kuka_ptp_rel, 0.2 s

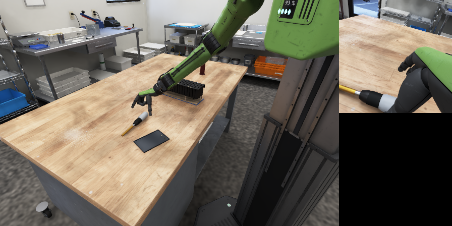R joints -24 46 62 -1 93, 323 -573 69, 38 16 -91, 60 -79 12, 71, tips 15 -12 123, 15 105 124, 6 43 76, -10 40 66. Torso joints 868. Base. Camera 531 289 606, -34 -77 -54, -92 40 0

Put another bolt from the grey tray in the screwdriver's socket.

GRIP(71.6)
